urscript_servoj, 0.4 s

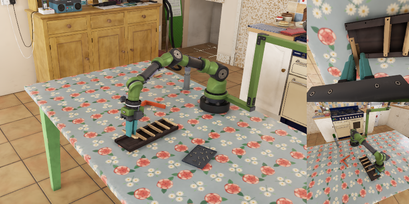R joints 12 65 48 51 -66 81 -99, 609 82 73, 15 8 -99, -97 -16 -16, 14. Camera 1245 1129 814, -53 -73 -43, -82 58 2
servoj([0.2117, 1.1340, 0.8322, 0.8818, -1.1506, 1.4208, -1.7307])
rq_move(216)

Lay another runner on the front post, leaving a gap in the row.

servoj([0.1654, 1.2665, 0.7961, 0.6731, -1.1494, 1.4317, -1.8080])
rq_move(230)
